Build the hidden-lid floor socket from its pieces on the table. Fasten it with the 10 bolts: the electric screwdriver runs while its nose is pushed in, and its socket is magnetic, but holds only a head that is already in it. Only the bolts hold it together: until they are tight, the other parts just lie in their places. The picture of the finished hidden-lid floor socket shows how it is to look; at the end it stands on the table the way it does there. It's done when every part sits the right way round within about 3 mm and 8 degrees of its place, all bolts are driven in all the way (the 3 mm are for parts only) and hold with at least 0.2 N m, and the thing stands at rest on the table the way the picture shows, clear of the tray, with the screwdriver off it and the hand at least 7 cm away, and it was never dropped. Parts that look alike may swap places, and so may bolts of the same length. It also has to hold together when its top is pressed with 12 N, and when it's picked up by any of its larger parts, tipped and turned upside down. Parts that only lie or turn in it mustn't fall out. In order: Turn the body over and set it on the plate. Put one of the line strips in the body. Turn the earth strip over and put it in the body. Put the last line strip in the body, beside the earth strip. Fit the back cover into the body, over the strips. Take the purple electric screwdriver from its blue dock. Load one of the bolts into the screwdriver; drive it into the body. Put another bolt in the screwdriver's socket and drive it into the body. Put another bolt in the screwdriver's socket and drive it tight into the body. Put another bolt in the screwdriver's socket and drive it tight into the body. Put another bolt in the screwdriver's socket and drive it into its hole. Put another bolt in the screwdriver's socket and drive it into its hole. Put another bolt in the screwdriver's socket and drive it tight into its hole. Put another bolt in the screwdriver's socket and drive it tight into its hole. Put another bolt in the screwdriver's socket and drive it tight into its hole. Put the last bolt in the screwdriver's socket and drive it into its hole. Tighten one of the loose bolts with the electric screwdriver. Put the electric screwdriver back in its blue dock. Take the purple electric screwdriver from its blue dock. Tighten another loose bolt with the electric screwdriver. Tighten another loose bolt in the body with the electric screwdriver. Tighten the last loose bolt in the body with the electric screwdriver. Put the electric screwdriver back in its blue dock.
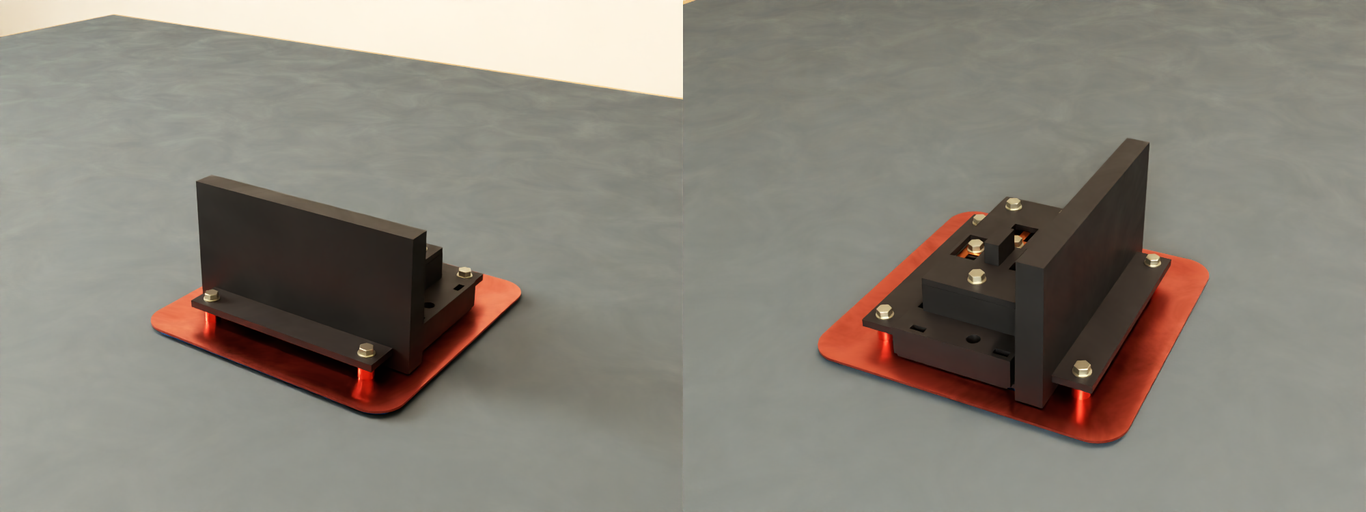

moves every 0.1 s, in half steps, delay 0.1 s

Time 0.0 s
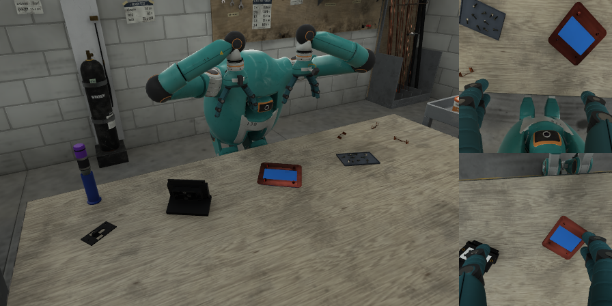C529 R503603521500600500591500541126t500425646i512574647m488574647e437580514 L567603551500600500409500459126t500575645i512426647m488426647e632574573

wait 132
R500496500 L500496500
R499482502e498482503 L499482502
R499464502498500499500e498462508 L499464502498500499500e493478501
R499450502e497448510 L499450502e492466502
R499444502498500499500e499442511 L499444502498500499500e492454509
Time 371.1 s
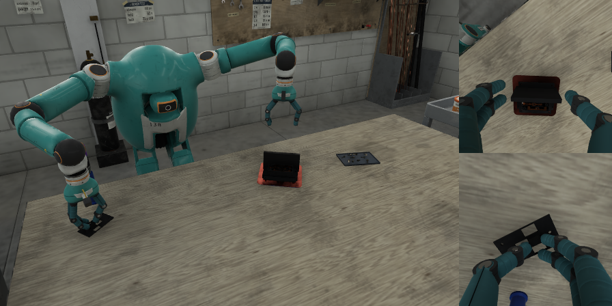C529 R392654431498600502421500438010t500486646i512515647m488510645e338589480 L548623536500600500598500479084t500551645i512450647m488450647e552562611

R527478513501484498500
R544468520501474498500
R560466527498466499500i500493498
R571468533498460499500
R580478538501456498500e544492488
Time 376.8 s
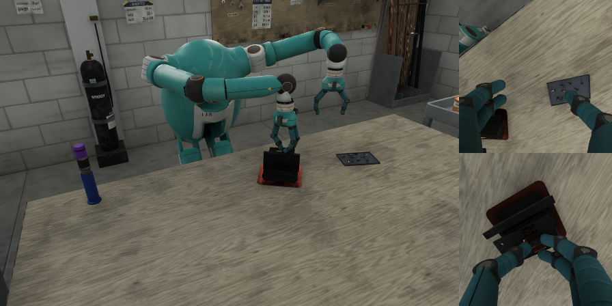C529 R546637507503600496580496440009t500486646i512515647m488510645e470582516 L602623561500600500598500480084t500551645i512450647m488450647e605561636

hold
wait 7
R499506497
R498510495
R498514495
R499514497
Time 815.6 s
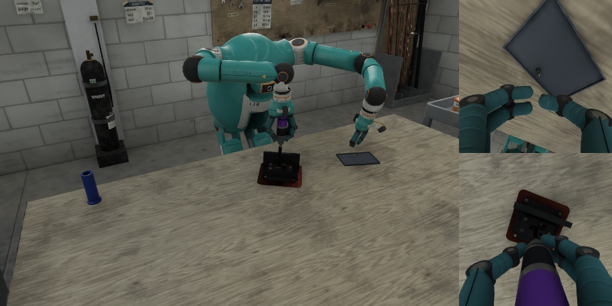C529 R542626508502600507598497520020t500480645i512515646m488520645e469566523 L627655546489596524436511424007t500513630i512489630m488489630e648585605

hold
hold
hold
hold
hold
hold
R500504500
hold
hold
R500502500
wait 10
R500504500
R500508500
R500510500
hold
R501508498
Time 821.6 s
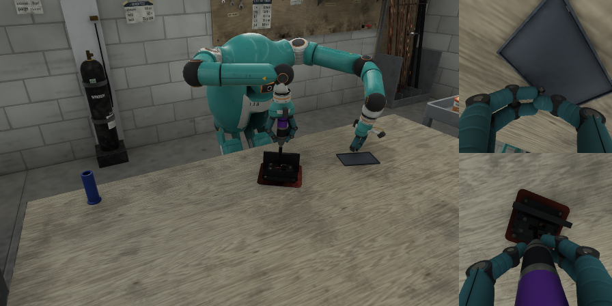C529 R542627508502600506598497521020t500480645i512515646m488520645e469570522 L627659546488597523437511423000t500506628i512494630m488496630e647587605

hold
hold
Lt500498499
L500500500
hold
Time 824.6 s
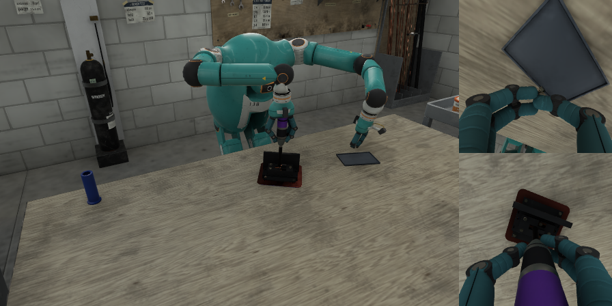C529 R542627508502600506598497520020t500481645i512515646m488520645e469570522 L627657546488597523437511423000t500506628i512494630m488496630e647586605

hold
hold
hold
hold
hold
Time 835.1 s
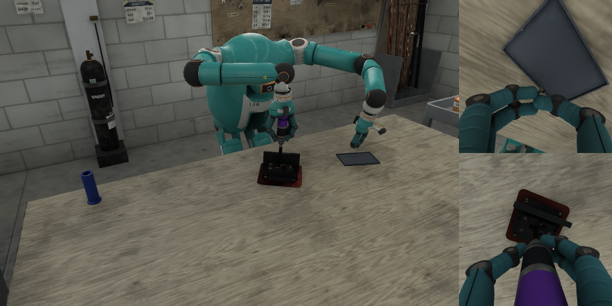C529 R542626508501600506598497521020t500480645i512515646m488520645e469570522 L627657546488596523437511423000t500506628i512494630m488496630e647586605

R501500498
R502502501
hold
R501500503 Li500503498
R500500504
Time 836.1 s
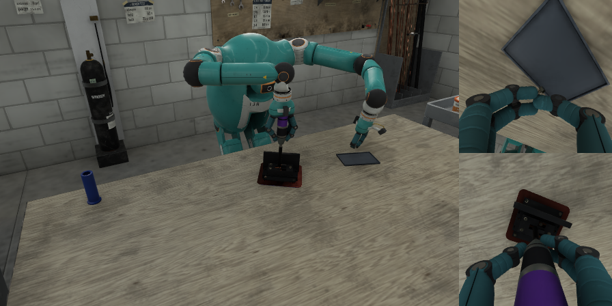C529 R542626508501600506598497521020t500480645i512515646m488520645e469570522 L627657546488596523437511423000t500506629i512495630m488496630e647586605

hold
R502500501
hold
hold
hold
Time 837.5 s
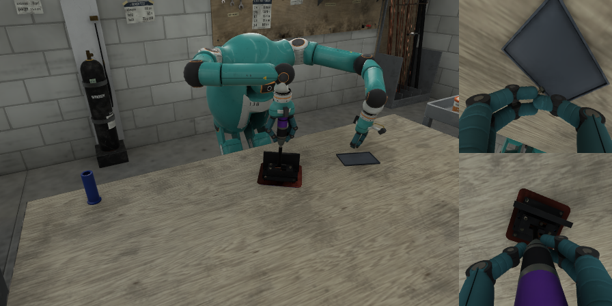C529 R542627508501600506598498521020t500480645i512515646m488520645e469570522 L627657546488596523437511423000t500506629i512495630m488496630e647586605

hold
hold
hold
Re498524499
R500510500
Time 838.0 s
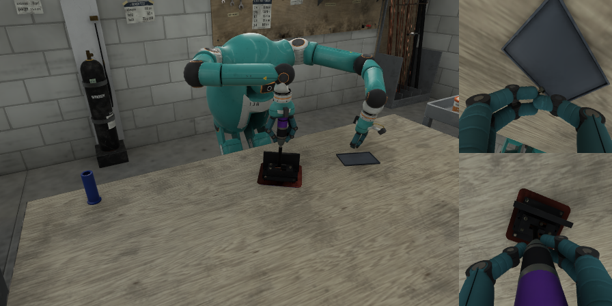C529 R542627508501600506598498521020t500480645i512515646m488520645e469570522 L627657546488596523437511423000t500506629i512495630m488496630e647586605

hold
R500510500
R500510500
R500512500
hold
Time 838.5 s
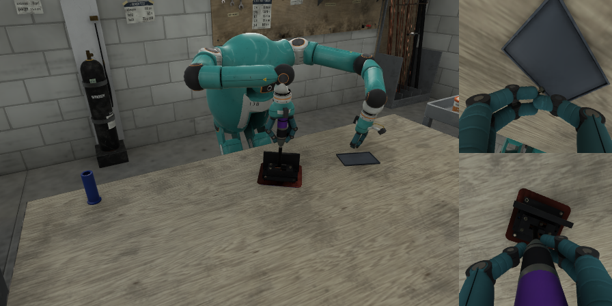C529 R542627508501600506598498521020t500480645i512515646m488520645e469573522 L627657546488596523437511423000t500506629i512495630m488496630e647586605

hold
R500512500
hold
hold
hold
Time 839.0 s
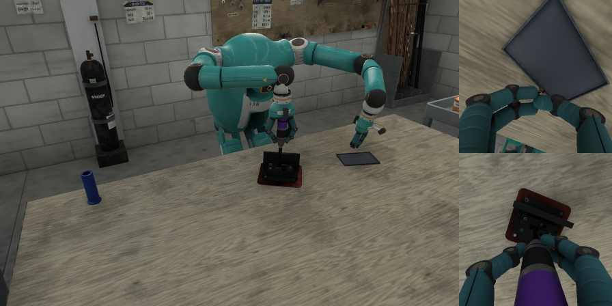C529 R542628508501600506598498521020t500480645i512515645m488520645e469573522 L627657546488596523437511423000t500506629i512495630m488496630e647586605

R500512500
hold
R500512500
hold
R500514500
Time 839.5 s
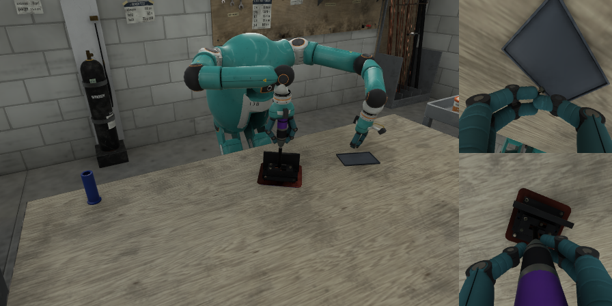C529 R542628508501600506598498521020t500480645i512515645m488520645e469573522 L627657546488596523437511423000t500506629i512495630m488496630e647586605

hold
Rt500528486
hold
hold
hold
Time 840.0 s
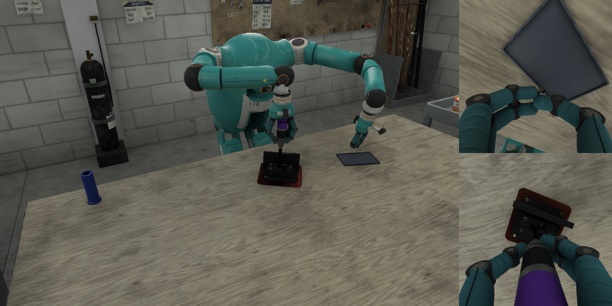C529 R542628508501600506598498521020t500480645i512515645m488520645e469573522 L627657546488596523437511423000t500506629i512495630m488496630e647586605

hold
hold
R500512500
hold
R500512500
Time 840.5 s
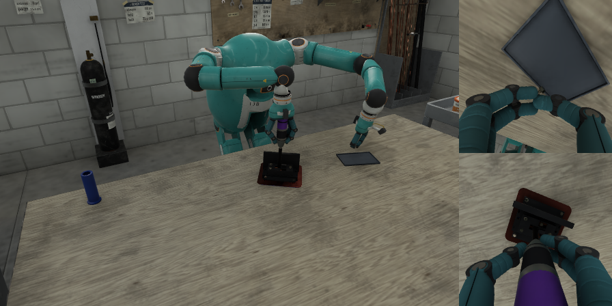C529 R542628508501600506598498521020t500480645i512515645m488520645e469574522 L627657546488596523437511423000t500506629i512495630m488496630e647586605

Ri500484493
hold
R500514500
hold
hold
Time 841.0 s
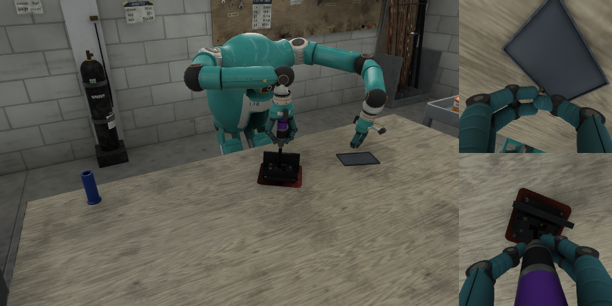C529 R542629508501600506598498521020t500480645i512514645m488520645e469574522 L627657546488597523437511423000t500506629i512495630m488496630e647586605

hold
Lt500498499
hold
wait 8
R500506500 L500496500499500502500
R500496500 L500488500498502503500
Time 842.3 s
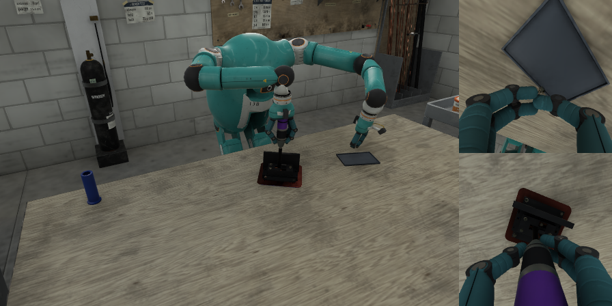C529 R542628508501600506598498521020t500480645i512514646m488520645e469574522 L627657547488597523437511423000t500506629i512495630m488496630e648586605

R502474501 L493480501493508512500
R503448502 L481474501486516524500
R505420507m500472486 L469472506479522537500
R508412514 L455476507472528546500
R515424527 L448482507465532549500
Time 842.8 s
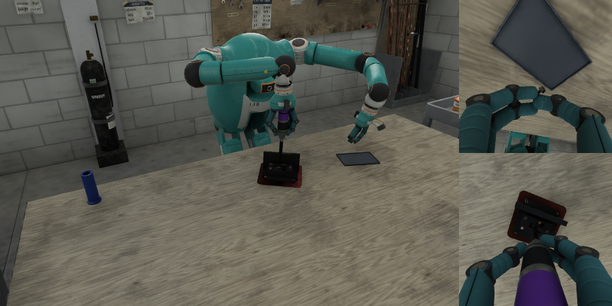C529 R543618509501600506598497521020t500480645i512515646m488520645e470569522 L623651547474595516429492431000t500506629i512495630m488496630e651586611

R524442543e520466505 L446484506461532549500
R535468561 L446486506457530547500
R546488572 L444486505456526546500
R556498580 L440488508451524546500
R557494578 L440488508446522543500
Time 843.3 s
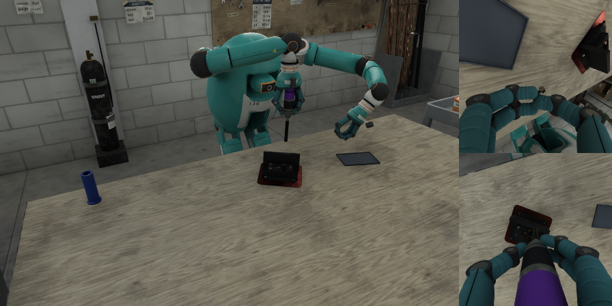C529 R551605522501600506598497521020t500480645i512515646m488520645e477562523 L607646548436577495429439466000t500506629i512495630m488496630e656594624

R552488575e553484507 L442490509443518539500
R542484568 L441490510442514538500
R530482552 L440490509440510537500
R522480533 L439486507436506535500
R512490516 L440492505438502532500
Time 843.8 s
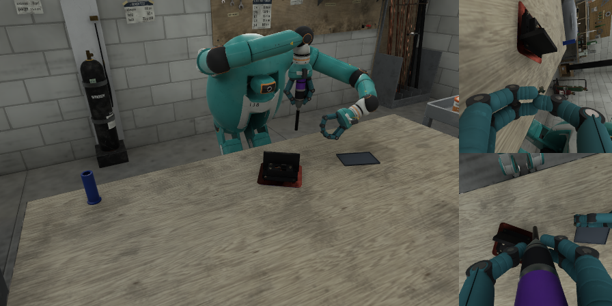C529 R563602541501600506598498521020t500480645i512515646m488520645e490559525 L590642549412540474455413519000t500506629i512495630m488496630e655612637

R505496507 L440494501440498528500
R502498501 L441492494450496524500e444578514
L442490488461496520500
L451492486475498511500
L459496488488498505500
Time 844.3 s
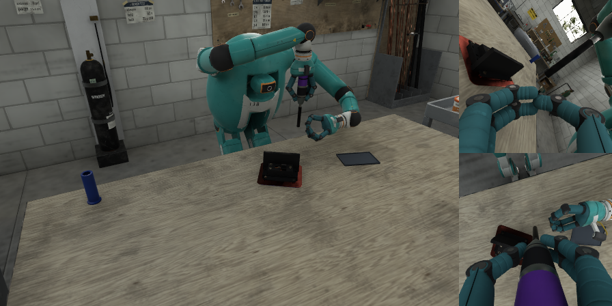C529 R565601543502600506598497521020t500480645i512515646m488520645e492558526 L574638548407501463475425561000t500506629i512495630m488496630e642634643

L474494490
L489498496
L496502500
hold
hold
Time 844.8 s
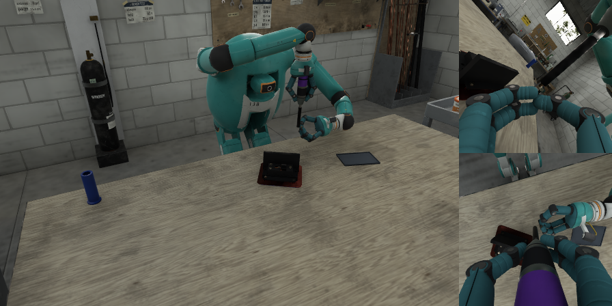C529 R565601543501600506598497521020t500480645i512515646m488520645e492558526 L568637546408497462476427564000t500506629i512495630m488496630e638638641

hold
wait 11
L497500498
L490502497502500501500
L487502495503500502500
L487502495504500500500
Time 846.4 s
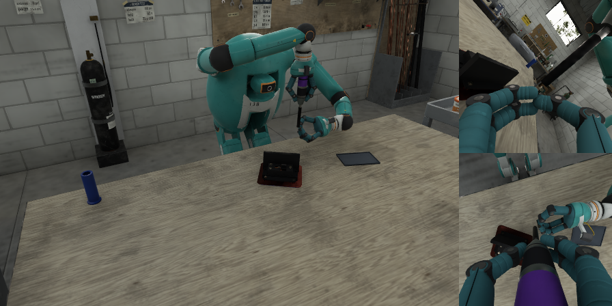C529 R565601543501600506598497521020t500480645i512515646m488520645e492558526 L566637545408497462476426563000t500506629i512495630m488496630e637638640

L489500496
L492496498502500501500
L497494498
L498494499
L500496500
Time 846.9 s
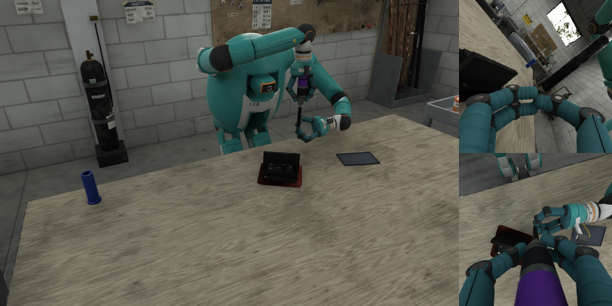C529 R565601543501600506598497521020t500480645i512515646m488520645e492558526 L564637544408497462477425562000t500505629i512495630m488496630e637638639

L500496500
L499496497
L498498496
L497500498
L496500500i500502499
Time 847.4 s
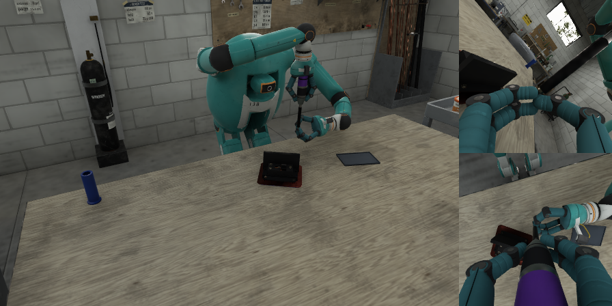C529 R565601543501600506598497521020t500480645i512514646m488520645e492558526 L564636544408497462477425562000t500505629i512495630m488496630e637638638

L498500503
L502500504
L505500503
Lm500502499
L501500498
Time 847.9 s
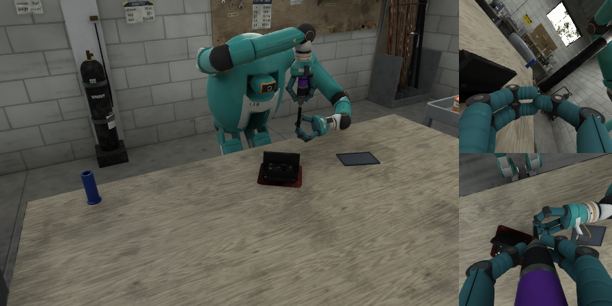C529 R565601543501600506598497521020t500480645i512514646m488520645e492558526 L564636544408497462477425562000t500505629i512494630m488496630e637638639

R500498500500498500500 L499500497
R500498500500482500500 L498500499
R500496500500462500500 L499500502
R500496500500452500500 L498500503
R500496500500450500500 L499500502
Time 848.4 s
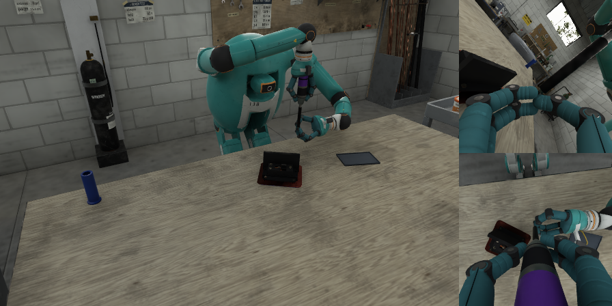C529 R565601543500600507592497540020t500480645i512514646m488520645e493559526 L564636544408497462477425562000t500505629i512495630m488497630e637638639

R502498501500450500500e508496502
R501498498500450500500e504482505 L500498500
R499498497500450500500
R498496499498450499500e503494502
R500500500500450500500
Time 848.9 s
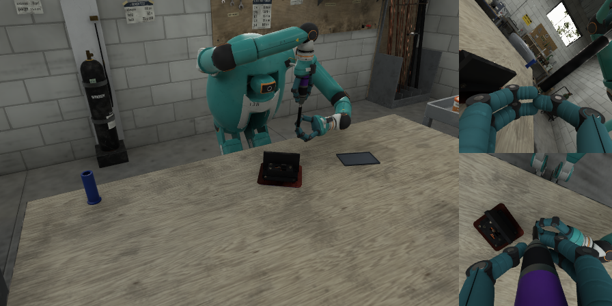C529 R565601543497600506563497578020t500480645i512514646m488520645e495558527 L564636544408497462477425562000t500505629i512494630m488497630e638638639

R500498500500450500500e504490505
R503498499498450499500e503480506
R503498499498456499500 L499498502
R500502500500490500500
R500494500500528500500 L501494498
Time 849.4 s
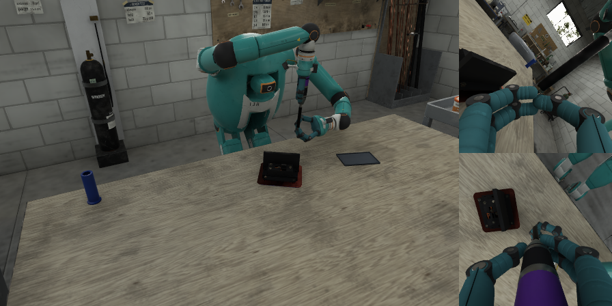C529 R565601543495600504526498597020t500480645i512514646m488520645e496556528 L564636545408497462477425562000t500505629i512494630m488497630e637638639

R497498501500546500500e493488501
R498498499500550500500
R498498499500552500500
R502496501500550500500
R501500503500550500500
